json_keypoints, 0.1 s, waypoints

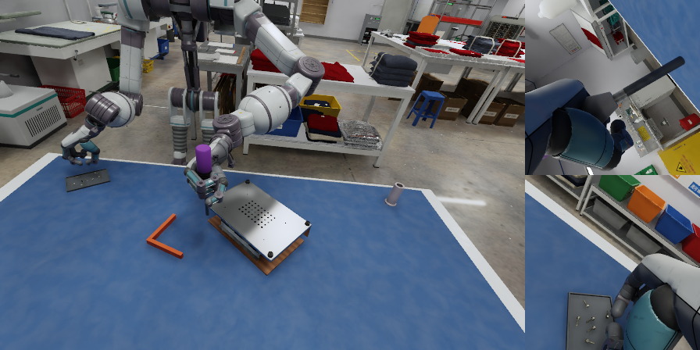R 543 -269 836, 1 2 -100, 13 -99 -1, 1, tips 24 43 133, 27 74 136, 9 55 93. L 886 317 1054, 85 52 -8, -52 85 4, 0, tips 48 -73 130, 29 -47 86, 8 -46 85. Base. Camera 1327 406 1461, -80 2 -60, -5 99 10
{"right": {"points": [542.0, -270.8, 956.1, 541.4, -258.6, 836.3, 544.2, -279.2, 836.0], "thumb": [24.5, 42.9, 133.0], "index": [27.0, 73.7, 135.6], "middle": [8.8, 54.5, 93.3]}, "left": {"points": [783.7, 254.5, 1064.0, 880.6, 325.4, 1054.8, 891.0, 308.3, 1054.0], "thumb": [47.7, -73.4, 129.6], "index": [29.4, -46.8, 86.0], "middle": [7.6, -46.3, 84.8]}, "base": [0.0, 0.0, 0.000]}

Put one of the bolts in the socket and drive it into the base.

{"right": {"points": [537.8, -260.1, 956.3, 538.0, -250.4, 836.3, 537.6, -270.4, 836.3], "thumb": [24.4, 42.8, 133.8], "index": [26.8, 74.2, 135.4], "middle": [8.8, 54.6, 93.5]}, "left": {"points": [783.2, 253.8, 1066.2, 879.6, 325.4, 1056.5, 890.1, 308.4, 1055.6], "thumb": [46.2, -77.9, 127.5], "index": [31.0, -55.8, 70.0], "middle": [7.6, -56.3, 71.7]}, "base": [0.0, -0.4, 0.000]}
